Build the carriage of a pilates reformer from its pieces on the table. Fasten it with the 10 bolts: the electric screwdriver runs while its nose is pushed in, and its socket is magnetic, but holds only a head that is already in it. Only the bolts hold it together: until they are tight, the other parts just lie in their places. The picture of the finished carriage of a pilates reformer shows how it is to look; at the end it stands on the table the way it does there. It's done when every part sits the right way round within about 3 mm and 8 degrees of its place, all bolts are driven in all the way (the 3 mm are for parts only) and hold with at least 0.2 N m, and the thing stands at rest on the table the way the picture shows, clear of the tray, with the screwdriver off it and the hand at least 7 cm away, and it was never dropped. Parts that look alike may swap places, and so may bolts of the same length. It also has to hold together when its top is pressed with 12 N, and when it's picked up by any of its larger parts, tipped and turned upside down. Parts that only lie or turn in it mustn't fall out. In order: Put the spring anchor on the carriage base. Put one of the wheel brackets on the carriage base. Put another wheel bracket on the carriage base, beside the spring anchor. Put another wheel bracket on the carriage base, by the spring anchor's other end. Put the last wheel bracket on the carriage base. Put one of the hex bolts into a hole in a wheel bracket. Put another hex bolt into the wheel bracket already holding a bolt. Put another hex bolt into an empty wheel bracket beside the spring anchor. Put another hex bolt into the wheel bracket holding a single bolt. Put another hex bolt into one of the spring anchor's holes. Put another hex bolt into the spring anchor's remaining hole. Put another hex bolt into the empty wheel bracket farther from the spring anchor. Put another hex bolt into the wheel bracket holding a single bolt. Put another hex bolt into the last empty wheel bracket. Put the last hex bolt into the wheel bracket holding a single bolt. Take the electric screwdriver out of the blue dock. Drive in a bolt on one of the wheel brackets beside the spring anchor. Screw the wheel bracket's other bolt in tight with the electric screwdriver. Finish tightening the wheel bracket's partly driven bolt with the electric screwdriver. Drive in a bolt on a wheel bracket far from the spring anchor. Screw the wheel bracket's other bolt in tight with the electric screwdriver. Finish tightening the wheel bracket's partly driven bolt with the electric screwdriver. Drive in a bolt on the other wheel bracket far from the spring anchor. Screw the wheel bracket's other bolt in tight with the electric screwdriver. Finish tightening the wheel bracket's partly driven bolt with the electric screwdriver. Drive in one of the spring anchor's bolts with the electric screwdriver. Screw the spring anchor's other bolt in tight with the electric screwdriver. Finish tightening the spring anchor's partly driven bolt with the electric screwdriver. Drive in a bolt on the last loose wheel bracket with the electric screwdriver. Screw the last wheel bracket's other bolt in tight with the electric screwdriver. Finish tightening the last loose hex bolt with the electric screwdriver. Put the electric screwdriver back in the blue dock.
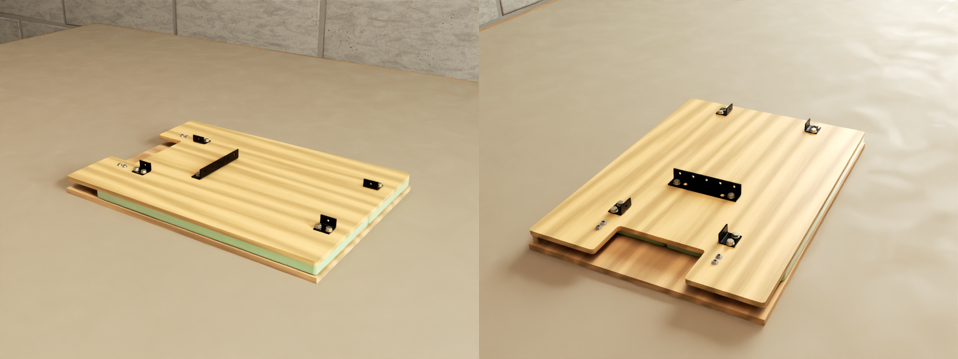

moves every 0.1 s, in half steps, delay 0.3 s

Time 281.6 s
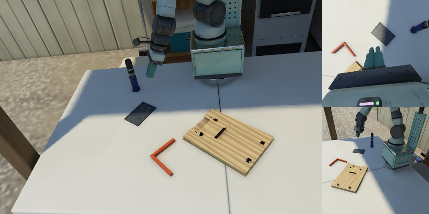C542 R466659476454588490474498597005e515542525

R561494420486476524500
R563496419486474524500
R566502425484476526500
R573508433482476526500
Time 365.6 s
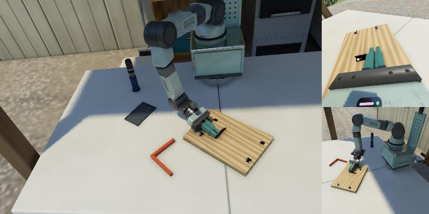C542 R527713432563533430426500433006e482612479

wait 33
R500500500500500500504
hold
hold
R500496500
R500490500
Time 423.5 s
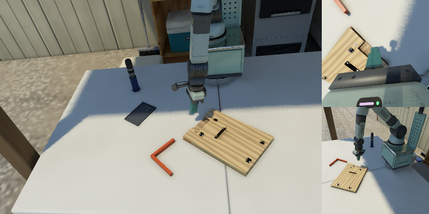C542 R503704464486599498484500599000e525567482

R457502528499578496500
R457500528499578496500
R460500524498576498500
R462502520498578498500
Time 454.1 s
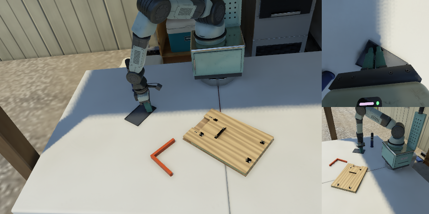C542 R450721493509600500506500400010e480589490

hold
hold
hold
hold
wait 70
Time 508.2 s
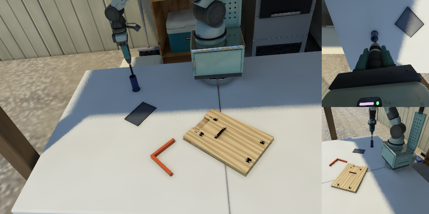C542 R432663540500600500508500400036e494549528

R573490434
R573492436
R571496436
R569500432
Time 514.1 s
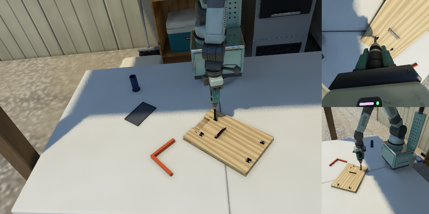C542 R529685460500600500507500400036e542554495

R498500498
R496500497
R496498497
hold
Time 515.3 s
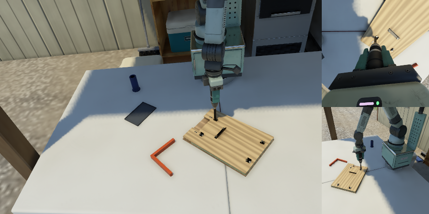C542 R529685460500600500507500400036e542554495

hold
hold
hold
hold
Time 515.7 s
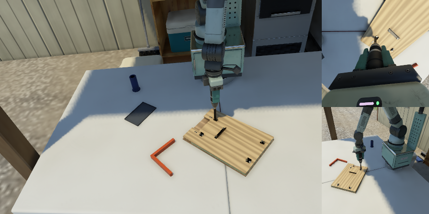C542 R529685460500600500507500400036e542554495

R500500502
hold
R498500502
R498500500
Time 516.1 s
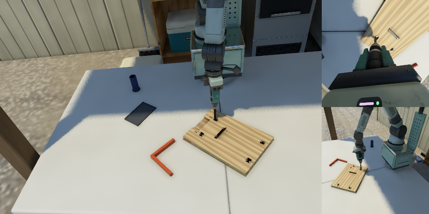C542 R529685460500600500507500400036e542554495

R500500498
R503500496
R502500498
R502500502
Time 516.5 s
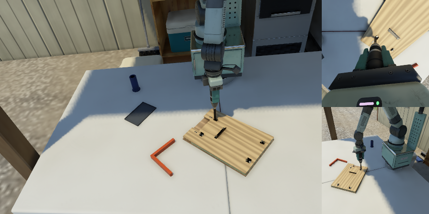C542 R529685460500600500507500400036e541554495

R500500502
R498498500
R498500500
R498500498
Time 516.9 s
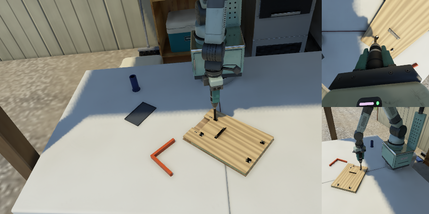C542 R529685460500600500507500400036e542554495

R500500498
R502500500
hold
hold
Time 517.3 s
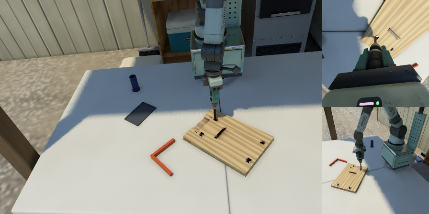C542 R529685460500600501507501400036e541554495

R500502500
R500504500
R500506500
R500506500
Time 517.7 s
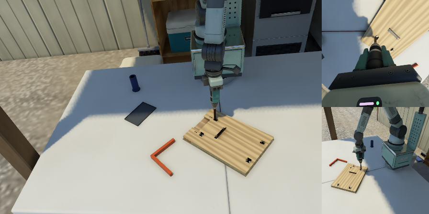C542 R529686460500600500507500400036e541554495

R500508500
R500510500
hold
hold
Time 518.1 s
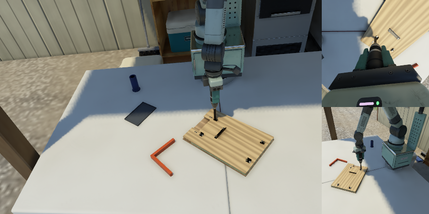C542 R529686460500600500507500400036e541554494

hold
hold
hold
hold
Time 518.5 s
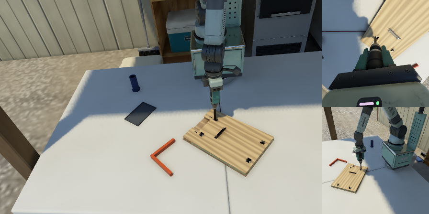C542 R529687460500600500507500400036e541555494

hold
hold
hold
hold
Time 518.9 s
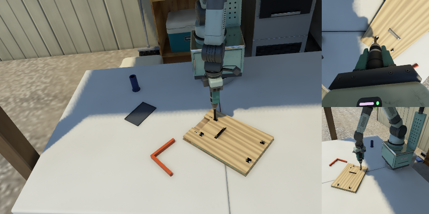C542 R529687460500600500507500400036e541555494

R500502500
R500496500
R500496500
hold
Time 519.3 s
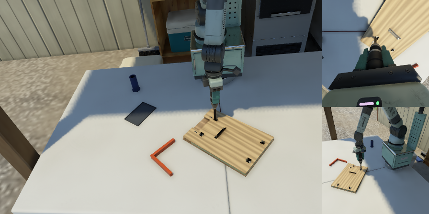C542 R529687460500600500507500400036e541555494

R500498500
hold
hold
hold
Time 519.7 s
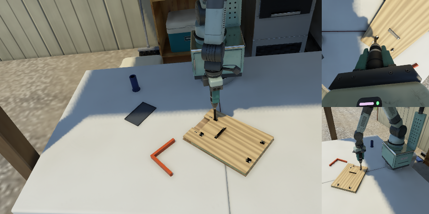C542 R529686460500600500507500400036e541554495

hold
hold
hold
hold
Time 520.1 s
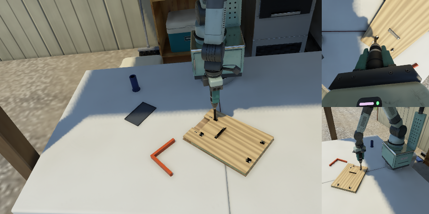C542 R529686460500600500507500400036e541554495

hold
R500494500
R500482500
R502476500
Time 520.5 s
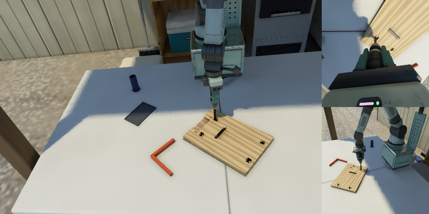C542 R529686460500600500507500400036e541554495

R502484498
R505496495
R510502489
R514506488
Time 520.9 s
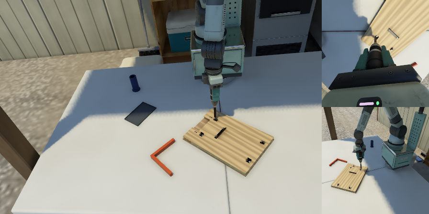C542 R529683460500600500507500400036e542552497

R507508493
R502508498
R500504500
R498502500
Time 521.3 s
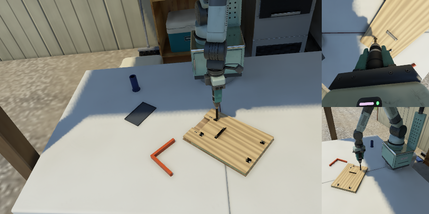C542 R531684458500600500507500400036e543554496

R497500493
R499502492
R505504497
R506504499
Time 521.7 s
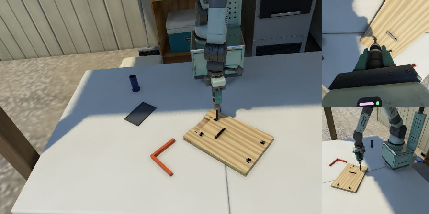C542 R531685458500600500507500400036e543554495

R506500503
hold
R498504500
R494506501
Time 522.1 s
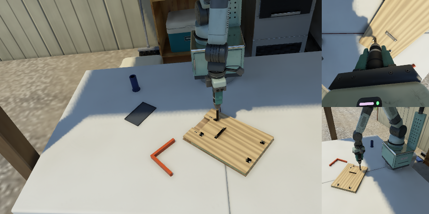C542 R532685457500600500507500400036e544555494

R491506505
R493504507
R499504504
R504502501
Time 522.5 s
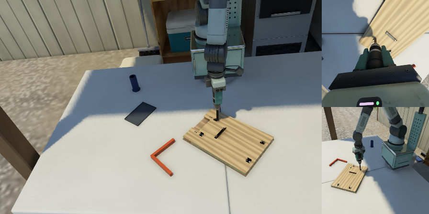C542 R531685457501600500507500400036e543555494

R504500501
R500500502
R499498504
hold
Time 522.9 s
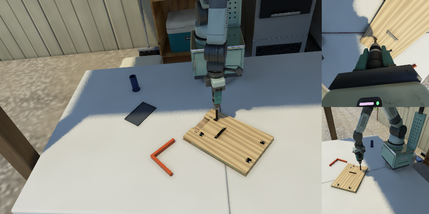C542 R531685458500600501507501400036e543555494

R500498500
R501500496
R500498498
hold
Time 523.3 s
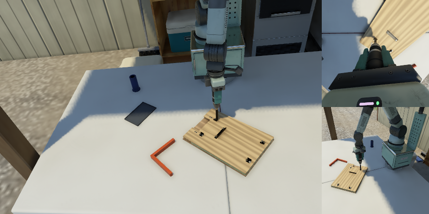C542 R531686458500600500507500400036e543555494

hold
hold
hold
hold
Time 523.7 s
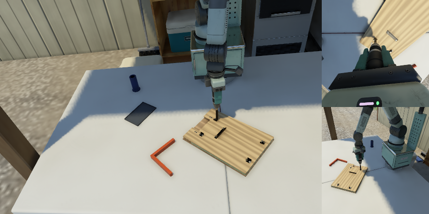C542 R531686458500600500507500400036e543555494

hold
hold
hold
hold
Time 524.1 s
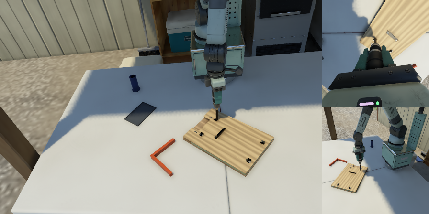C542 R531686458500600500507500400036e543555494

hold
hold
R500500498
R502502498
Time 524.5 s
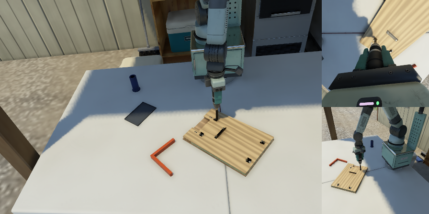C542 R531686458500600500507500400036e543555494

R502504498
R502508500
R500508500
R500508500
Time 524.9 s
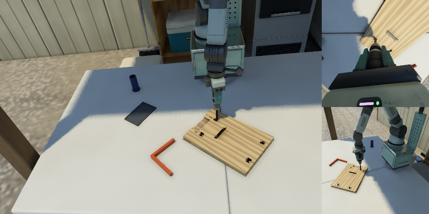C542 R531686458500600501507501400036e543555494

R500508500
R502508500
R500508500
R500508500
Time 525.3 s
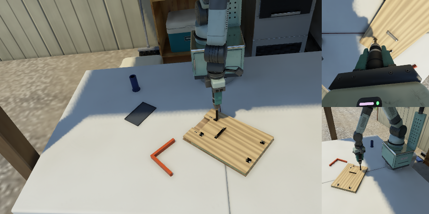C542 R531686458500600501507501400036e543555493

R500508500
hold
hold
hold
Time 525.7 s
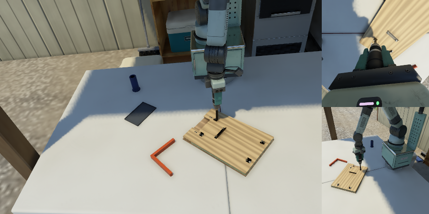C542 R531687458500600501507501400036e543556493

hold
hold
hold
hold
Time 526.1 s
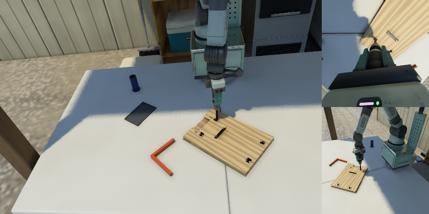C542 R531687458500600501507501400036e543556493

hold
hold
hold
hold
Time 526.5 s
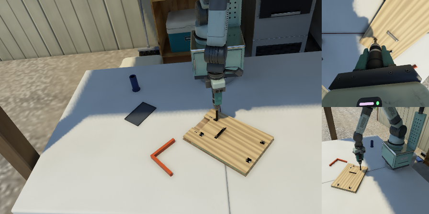C542 R531687458500600501507501400036e543556493

hold
hold
hold
hold
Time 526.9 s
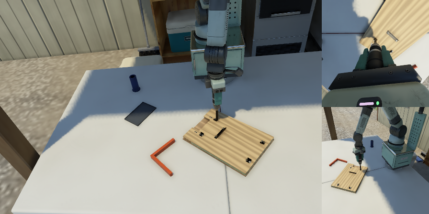C542 R531687458500600501507501400036e543556493

hold
hold
hold
hold
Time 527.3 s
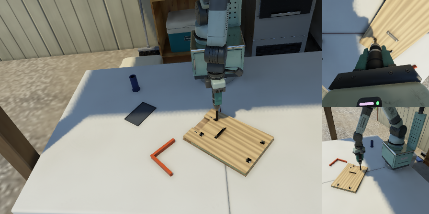C542 R531687458500600501508501400036e543556493

hold
hold
hold
hold
